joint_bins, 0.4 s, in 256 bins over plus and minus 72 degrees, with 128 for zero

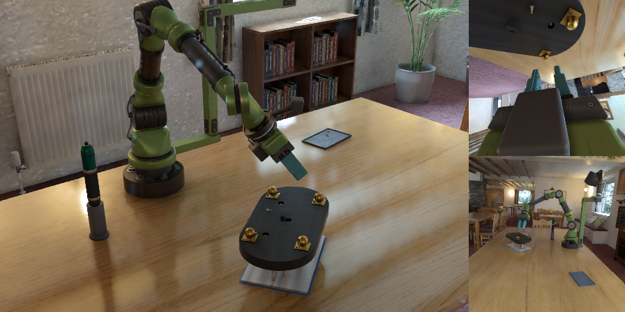R joints 17 23 19 96 17 66 73, 465 112 195, 17 57 -80, -95 32 3, 30. Camera 1268 -612 718, -74 52 -42, 58 81 -2

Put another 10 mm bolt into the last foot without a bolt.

166 135 145 158 185 119 66 81
